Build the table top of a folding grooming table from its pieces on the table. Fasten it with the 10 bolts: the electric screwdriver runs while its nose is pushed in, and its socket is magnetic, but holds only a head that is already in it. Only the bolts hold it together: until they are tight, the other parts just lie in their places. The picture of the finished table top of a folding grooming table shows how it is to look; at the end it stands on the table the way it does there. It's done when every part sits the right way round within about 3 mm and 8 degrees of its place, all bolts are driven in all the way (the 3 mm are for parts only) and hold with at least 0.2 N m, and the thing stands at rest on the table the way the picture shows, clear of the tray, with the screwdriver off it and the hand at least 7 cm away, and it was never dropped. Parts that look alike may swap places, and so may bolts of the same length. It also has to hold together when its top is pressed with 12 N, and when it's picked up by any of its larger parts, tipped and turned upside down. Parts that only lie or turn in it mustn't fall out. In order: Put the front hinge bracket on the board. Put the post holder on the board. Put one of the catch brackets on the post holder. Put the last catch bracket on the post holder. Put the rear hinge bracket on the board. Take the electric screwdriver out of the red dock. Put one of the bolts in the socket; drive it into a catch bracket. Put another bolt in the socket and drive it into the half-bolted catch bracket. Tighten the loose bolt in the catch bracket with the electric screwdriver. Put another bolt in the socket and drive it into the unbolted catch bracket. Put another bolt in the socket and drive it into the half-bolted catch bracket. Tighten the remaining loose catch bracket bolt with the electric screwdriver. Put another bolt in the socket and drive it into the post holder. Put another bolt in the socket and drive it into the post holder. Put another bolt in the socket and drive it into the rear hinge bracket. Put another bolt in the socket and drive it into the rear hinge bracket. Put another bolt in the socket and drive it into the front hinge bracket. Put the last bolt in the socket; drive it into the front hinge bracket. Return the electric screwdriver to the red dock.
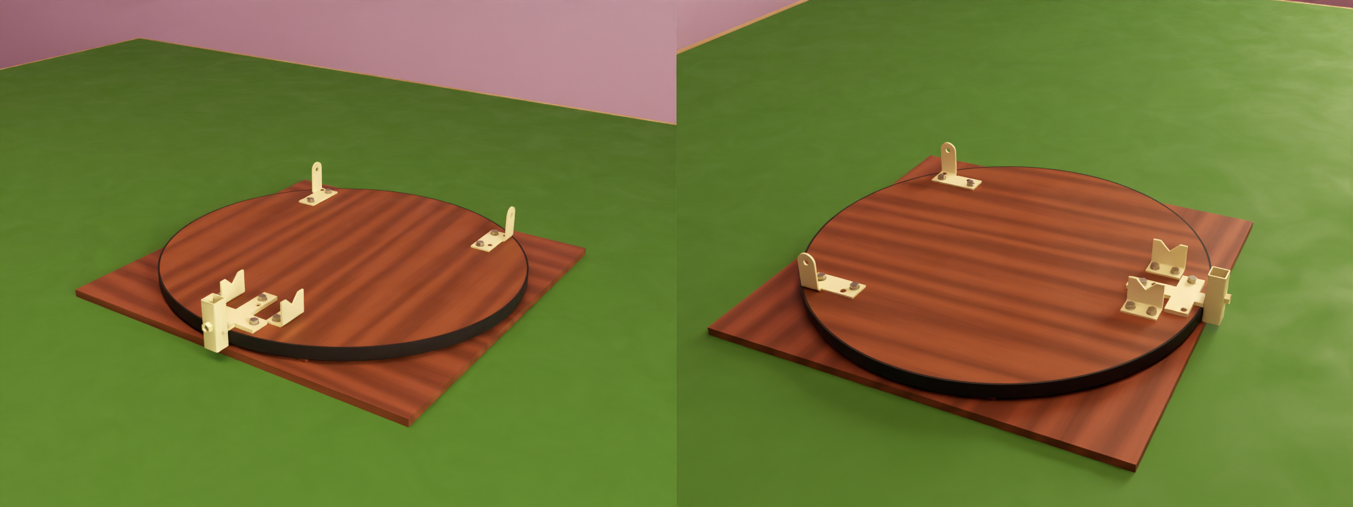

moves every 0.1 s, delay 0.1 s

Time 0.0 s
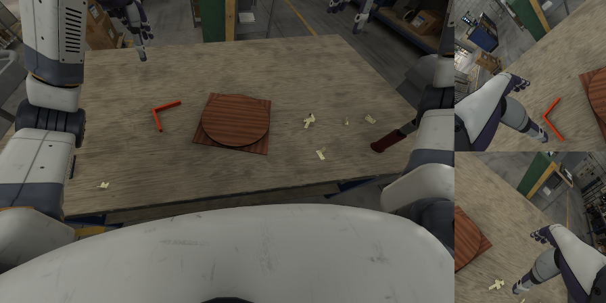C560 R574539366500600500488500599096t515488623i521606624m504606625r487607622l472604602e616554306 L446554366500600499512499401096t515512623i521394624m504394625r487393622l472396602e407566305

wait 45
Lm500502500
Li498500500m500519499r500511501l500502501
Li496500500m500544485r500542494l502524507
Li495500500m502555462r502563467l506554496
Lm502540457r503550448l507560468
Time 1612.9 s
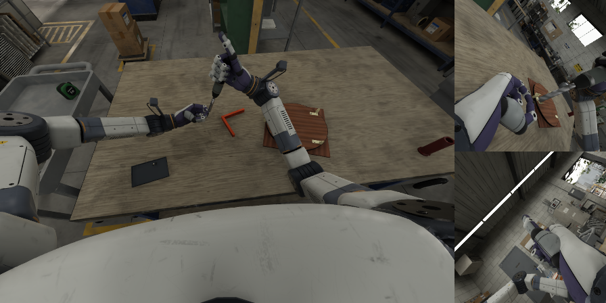C560 R491560350431462438449466579000t568594580i522535564m505532559r488529555l472536567e567619291 L484616359597504477478486403000t518460606i519448608m506456566r490458559l479459553e391565295

hold
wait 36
L501499500
L502498501500501500500
L503497501499503500500
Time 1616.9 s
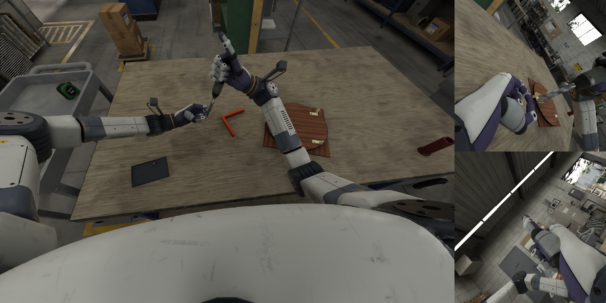C560 R491560350431462438449466579000t568594580i522535564m505532559r488529555l472536567e567618291 L485616359597503476477486404000t518460606i519448608m506456566r490458559l479459553e392565296

L502496501499503500500
L501496500499503500500
L500498499499503500500
L500499500
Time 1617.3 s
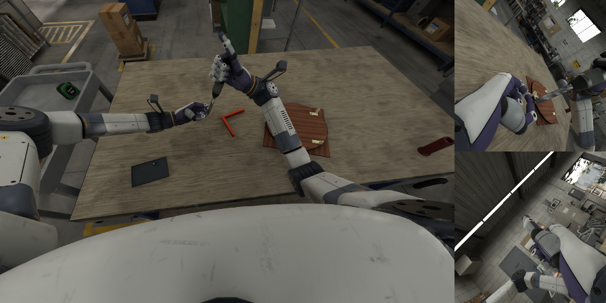C560 R491560350431462438449466579000t568594580i522535564m505532559r488529555l472536567e567618291 L485615359596503472473485405000t518460606i519448608m506456566r490458559l479459553e393563297

hold
hold
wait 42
L500499499
hold
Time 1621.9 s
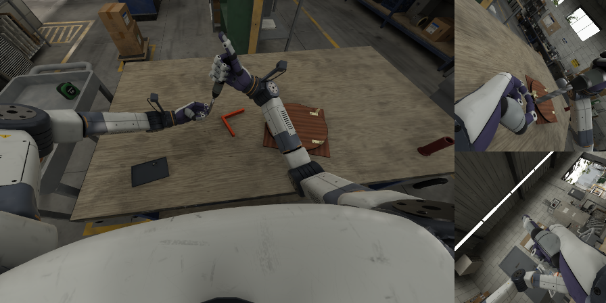C560 R491560350431462438449466579000t568594580i522535564m505532559r488529555l472536567e567618291 L485615360596503471472484405000t518460606i519448608m506456566r490458559l479459553e394562298

L500498499
L500497500
hold
hold
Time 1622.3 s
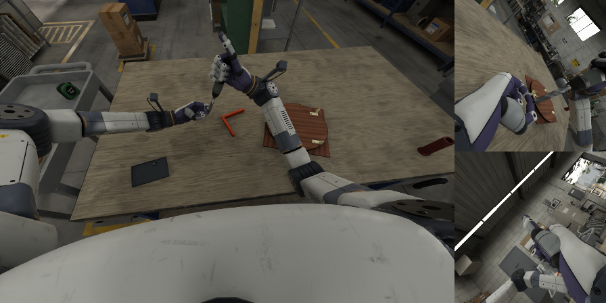C560 R491560350431462438449466579000t568594580i522535564m505532559r488529555l472536567e567619291 L485614359596503471472484405000t518460606i519448608m506456566r490458559l479459553e394562298

L501499500
hold
L501498500t501497498
hold
